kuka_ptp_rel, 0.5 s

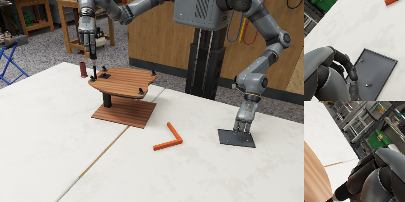R joints 45 39 -23 90 63 -71 -13, 687 -151 1091, 10 7 -99, 68 73 12, 14, tips 7 30 121, 25 63 125, 6 59 124, -14 43 56. L joints -30 43 -3 110 19 -44 26, 383 460 799, -6 7 -100, -99 -16 4, 0, tips 17 -35 107, 25 -58 109, 6 -44 75, -13 -40 67. Torso joints 741. Base. Camera 1197 638 1406, -64 -55 -54, -66 75 2

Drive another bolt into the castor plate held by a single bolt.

R: PTP_REL {A1 -0.94, A2 -0.44, A3 -0.42, A4 -0.73, A5 -0.49, A6 1.46, A7 -0.90}
R: GRIP(0.3)
R: SET_thumb({thumb_x 1.0, thumb_y 1.3, thumb_z -1.2})
R: SET_index({index_x -0.1, index_y -0.6, index_z -0.9})
R: SET_middle({middle_x 0.0, middle_y -1.2, middle_z -0.3})
L: PTP_REL {A1 0.37, A2 0.02, A3 -0.16, A4 -0.20, A5 0.02, A6 -0.25, A7 0.02}
L: GRIP(0.1)
